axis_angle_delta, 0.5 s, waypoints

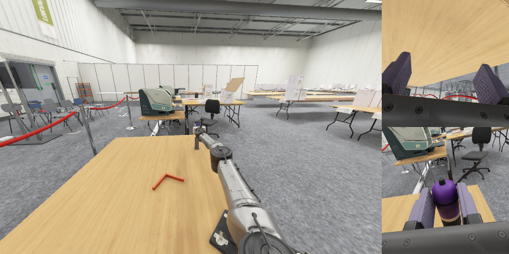R 199 -1091 984, 18 -98 5, -98 -18 0, 36. L 422 294 910, 25 -43 -87, 87 50 0, 94. Base. Head -85 19. Camera 168 -92 1327, 8 -94 -33, -100 -9 0

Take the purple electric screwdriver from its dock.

right position: 0.0 0.0 0.3; rotation: -1.00 0.05 0.04 0.5; gripper: 2.6
left position: 0.0 -0.1 0.0
base: 0.0 0.0 0.0
